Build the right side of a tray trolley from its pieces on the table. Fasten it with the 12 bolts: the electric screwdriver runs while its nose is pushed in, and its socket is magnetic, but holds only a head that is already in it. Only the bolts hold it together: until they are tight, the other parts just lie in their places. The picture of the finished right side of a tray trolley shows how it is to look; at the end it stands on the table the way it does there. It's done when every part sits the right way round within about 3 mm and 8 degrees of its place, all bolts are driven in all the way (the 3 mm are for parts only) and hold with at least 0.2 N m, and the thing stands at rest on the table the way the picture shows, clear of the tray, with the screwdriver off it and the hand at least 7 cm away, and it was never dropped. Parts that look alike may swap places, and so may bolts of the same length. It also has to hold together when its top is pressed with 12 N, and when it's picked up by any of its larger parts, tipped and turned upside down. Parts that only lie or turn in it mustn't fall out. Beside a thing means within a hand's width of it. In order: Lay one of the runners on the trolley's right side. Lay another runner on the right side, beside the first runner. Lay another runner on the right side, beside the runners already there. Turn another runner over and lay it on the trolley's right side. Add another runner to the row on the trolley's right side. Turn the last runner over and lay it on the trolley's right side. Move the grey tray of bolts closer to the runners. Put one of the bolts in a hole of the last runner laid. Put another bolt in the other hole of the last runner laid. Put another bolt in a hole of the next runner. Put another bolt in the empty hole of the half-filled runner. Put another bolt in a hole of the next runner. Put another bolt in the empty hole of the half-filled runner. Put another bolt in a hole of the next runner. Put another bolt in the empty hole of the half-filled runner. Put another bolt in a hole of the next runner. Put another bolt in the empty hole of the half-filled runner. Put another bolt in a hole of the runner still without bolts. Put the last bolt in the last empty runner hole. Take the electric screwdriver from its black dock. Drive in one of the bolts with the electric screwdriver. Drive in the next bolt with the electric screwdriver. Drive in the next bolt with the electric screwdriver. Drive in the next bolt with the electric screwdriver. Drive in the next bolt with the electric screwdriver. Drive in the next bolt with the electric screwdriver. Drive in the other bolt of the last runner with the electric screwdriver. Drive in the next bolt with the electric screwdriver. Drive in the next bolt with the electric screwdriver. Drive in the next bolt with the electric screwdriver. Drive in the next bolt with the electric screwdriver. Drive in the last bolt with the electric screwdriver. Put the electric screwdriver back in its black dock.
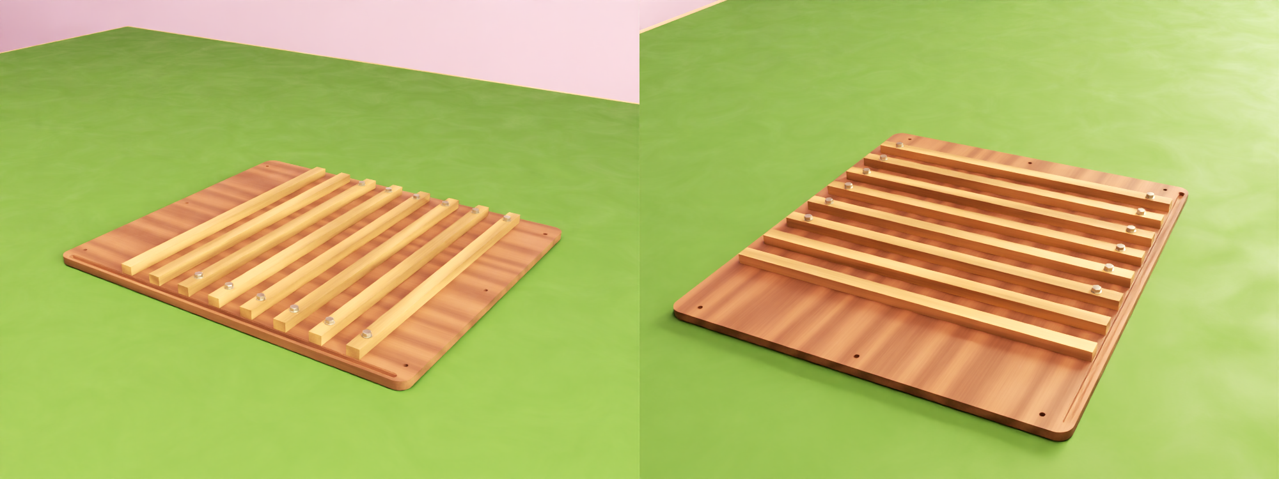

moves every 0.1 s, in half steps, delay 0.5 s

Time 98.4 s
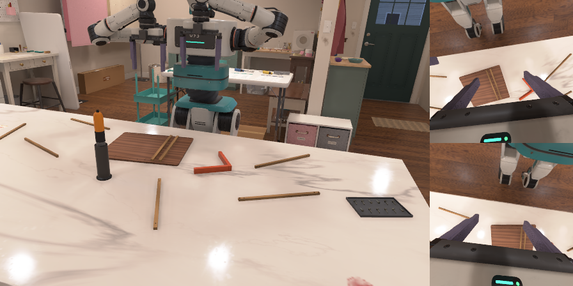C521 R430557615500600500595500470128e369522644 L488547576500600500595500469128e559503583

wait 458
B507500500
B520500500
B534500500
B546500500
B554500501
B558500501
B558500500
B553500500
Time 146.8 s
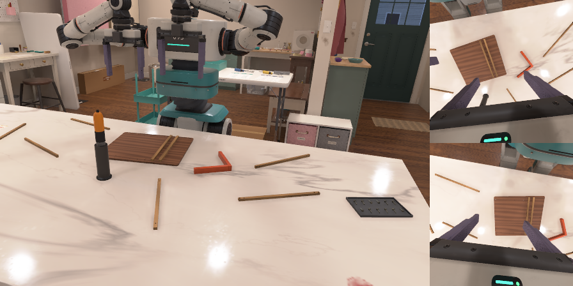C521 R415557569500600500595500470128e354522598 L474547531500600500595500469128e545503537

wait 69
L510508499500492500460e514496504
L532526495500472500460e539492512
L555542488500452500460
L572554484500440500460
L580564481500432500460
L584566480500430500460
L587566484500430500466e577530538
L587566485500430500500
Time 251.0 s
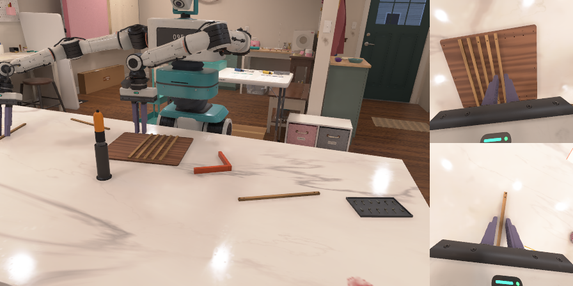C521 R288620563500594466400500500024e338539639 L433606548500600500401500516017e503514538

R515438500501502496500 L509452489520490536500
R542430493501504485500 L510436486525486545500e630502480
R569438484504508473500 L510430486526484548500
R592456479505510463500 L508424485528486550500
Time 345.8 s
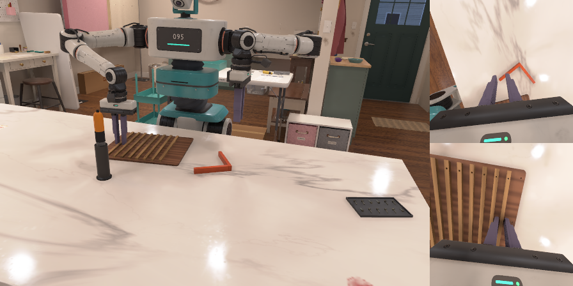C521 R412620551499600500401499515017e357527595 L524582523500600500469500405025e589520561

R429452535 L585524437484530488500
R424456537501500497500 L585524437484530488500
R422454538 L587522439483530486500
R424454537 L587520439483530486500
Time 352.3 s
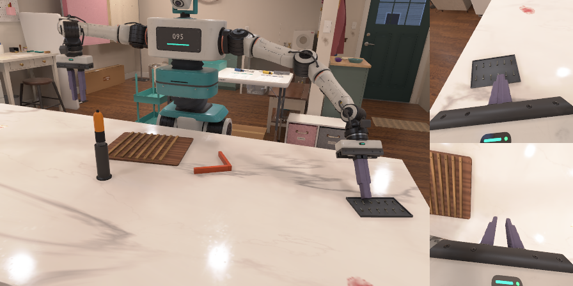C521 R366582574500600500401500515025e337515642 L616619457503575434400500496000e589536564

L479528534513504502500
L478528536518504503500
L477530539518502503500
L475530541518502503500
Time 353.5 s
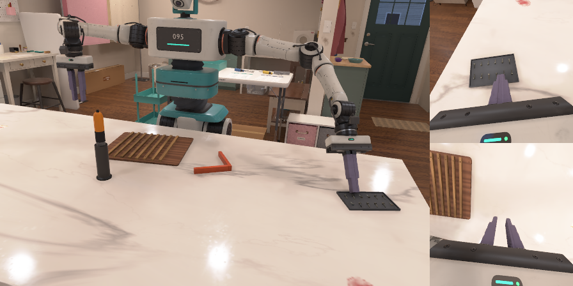C521 R366583573500600500401500515025e337515642 L610619466504580440400501495000e596529572

L479528545
L480528542
L480528542511502503500
L480528544
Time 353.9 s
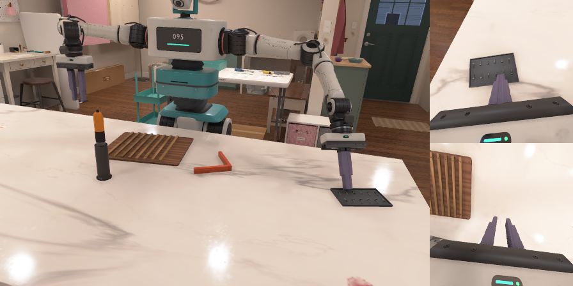C521 R366582574500600500401500515025e337515642 L607619470503582443400501495000e597528574

L480528544
L480528544
L480528542
L480528542513500502500
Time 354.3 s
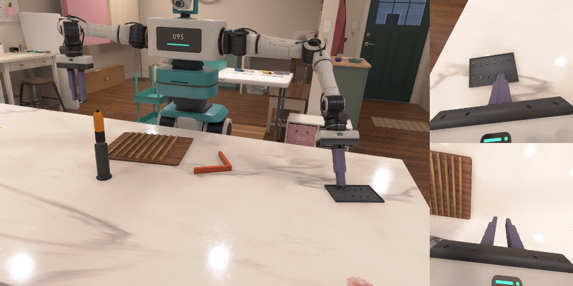C521 R366582574500600500401500515025e337515642 L604619476503583445400501496000e599526578

L480528542
L480528544
L480528544
L480528544
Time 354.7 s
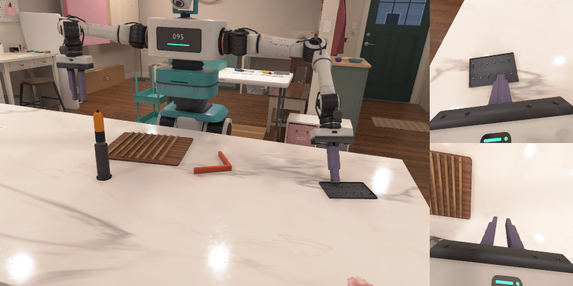C521 R366582574500600500401500515025e337515642 L601619481503584445400501496000e601526583

L480528544
L480528544
L480528544
L480528544
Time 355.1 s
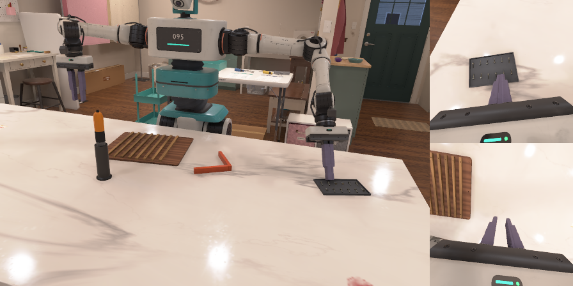C521 R366582574500600500401500515025e337515642 L598619486503584446400501496000e603525587

L482526543
L483526539
L489526531
hold
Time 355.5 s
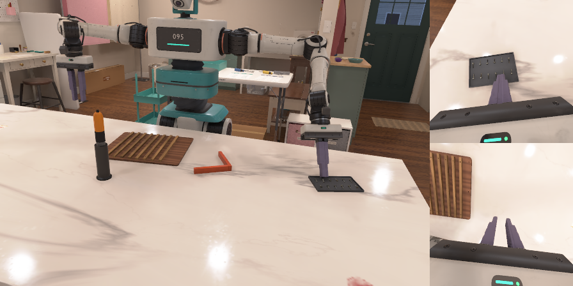C521 R366582574500600500401500515025e337515642 L595619490503584446400501496000e604524590

hold
hold
hold
hold
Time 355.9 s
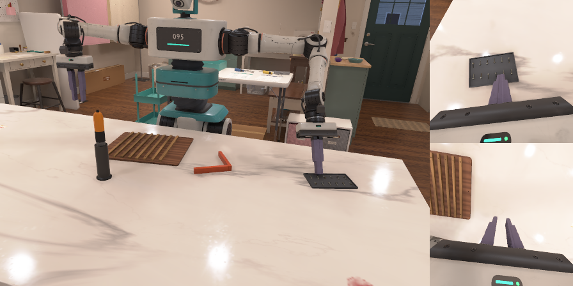C521 R366582574500600500401500515025e337515642 L593619495503584447400501496000e605523594

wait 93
L495514518507500502500
L497478509504500501500
L501438497503496501500
L506412487504482505500
L509428489510464512540
L513468488516446516540
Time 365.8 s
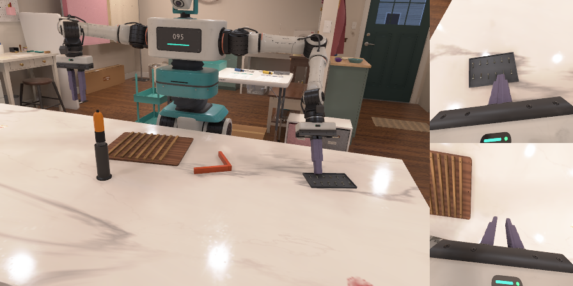C521 R366582573500600500401500515025e337515642 L593619495503585447400501496000e605523594

L515500487519432521540
L515512487520428523540
L515514487519428521540
L513514488521428521540
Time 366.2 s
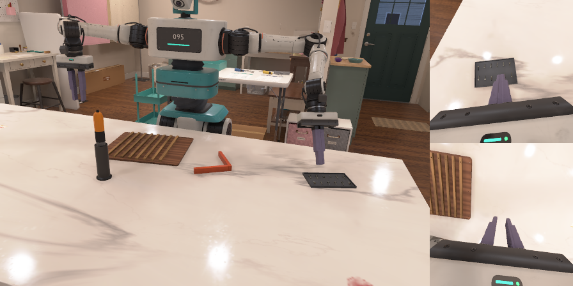C521 R367582574500600500401500515025e337515642 L593608495505585448400499490000e605522598

L511516488521428521540
L508516487519428519523
L506516487519428519500
L506522486519430519500e452510427
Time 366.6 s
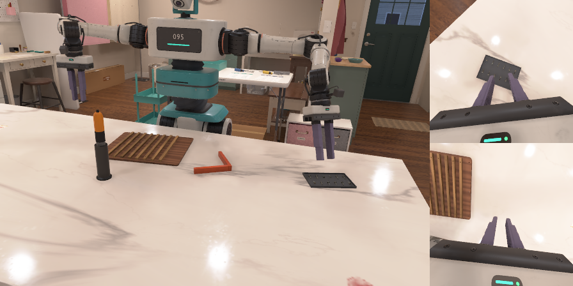C521 R367582573500600500401500515025e337515642 L596604492512593464417489445049e603523588

L506532486516440518500
L505544490507466510500
L504550499503490501500
L504534501
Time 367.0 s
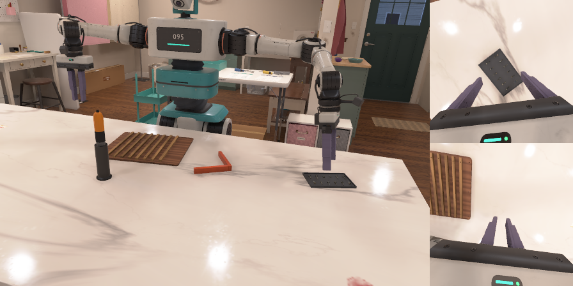C521 R367582573500600500401500515025e337515642 L599608489509599489468492406112e594527569

L503518501
L501512502
L501510502
L500506500
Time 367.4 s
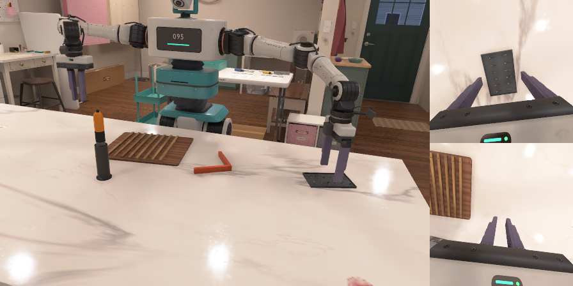C521 R367582573500600500401500515025e337515642 L599616487499600500503501400112e585531558

hold
hold
hold
hold
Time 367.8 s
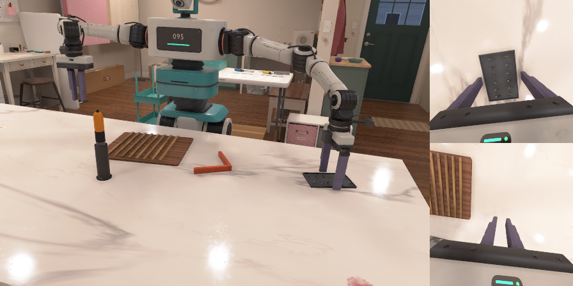C521 R367582573500600500401500515025e337515642 L599620487500600500503500400112e585532558

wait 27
L500500500500500500460
L500500500500500500460
L500500500500500500460
L501500497498500501460
L501500496498500501490
L501500496498500501490
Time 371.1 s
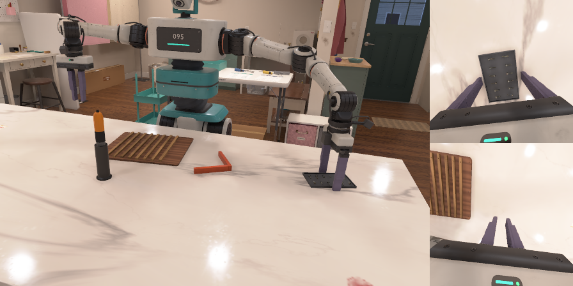C521 R367582573500600500401500515025e337515642 L599621487500600500503500400112e585532558

L501494496498500501490
L501480497
L498462501
L490442507
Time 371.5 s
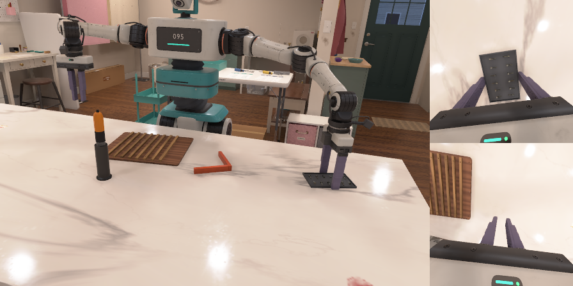C521 R367582573500600500401500515025e337515642 L599621488500600501503501400096e585532558

L478444516
L461464529500502500500
L447482538
L440490542501502502500
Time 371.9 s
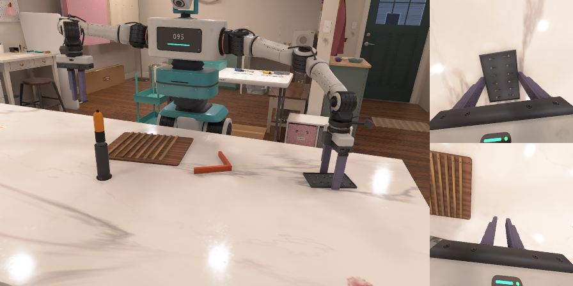C521 R367582573499600500401499515025e337515642 L600619487500600501503501400096e586531559

L438492543501504502500
L436494543
L436494542501504502500
L436494542
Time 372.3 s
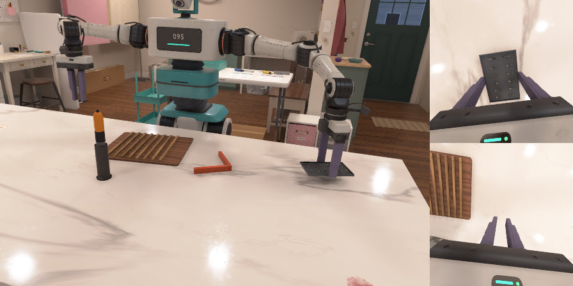C521 R367582573500600500401500515025e337515642 L595611491501600500502500400096e591527564

L436494543501502502500
L438494543501504502500
L438494543
L438496543500504500500
